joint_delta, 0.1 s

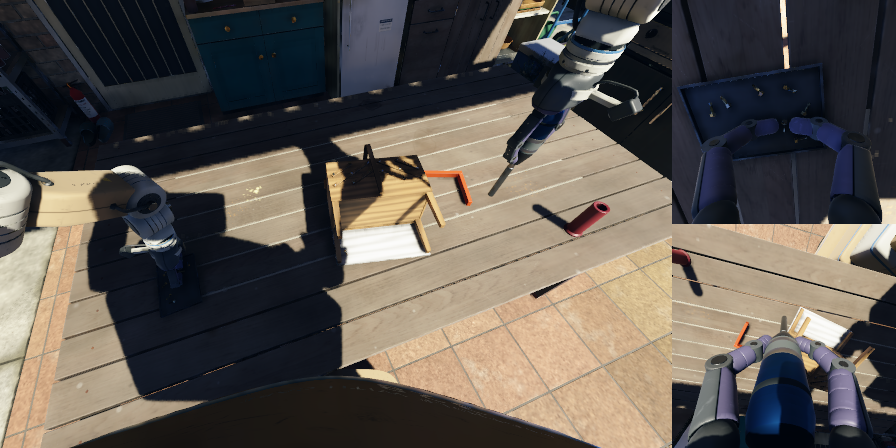R joints 122 24 -128 71 -78 35 10, 473 -324 345, -1 0 -100, -50 87 0, 22, tips 0 -21 145, 0 18 146. L joints 73 29 -124 57 -54 2 -37, 404 407 3, -5 17 -98, 95 30 0, 10, tips 0 14 130, 0 -13 130. Torso joints 578. Base. Head 0 55. Camera 91 0 677, 57 0 -82, 0 -100 0

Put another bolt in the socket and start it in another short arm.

R501500500499499501499485t500522490i500471486 L500496501498499500502501i500500500 B500500500
